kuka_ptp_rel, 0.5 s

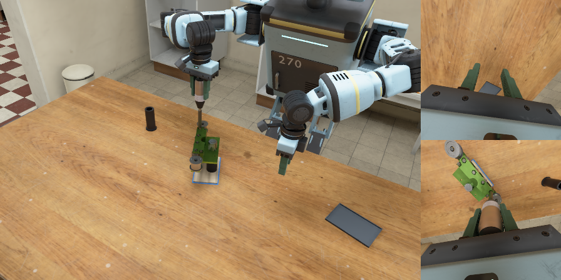R joints 115 43 -77 101 -86 103 -122, 495 -220 288, 0 0 -100, 1 -100 0, 37. L joints 128 22 -117 83 -73 71 -29, 557 127 183, -1 0 -100, -99 -10 1, 44. Torso joints 437. Base. Camera 1327 321 861, -68 -40 -61, -53 85 3

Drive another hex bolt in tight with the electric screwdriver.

R: PTP_REL {A1 -1.40, A2 0.13, A3 -0.48, A4 -0.09, A5 -0.88, A6 -1.16, A7 -0.31}
R: GRIP(26.9)
L: PTP_REL {A1 -0.07, A2 -0.11, A3 0.02, A4 -0.25, A5 0.05, A6 0.05, A7 -0.12}
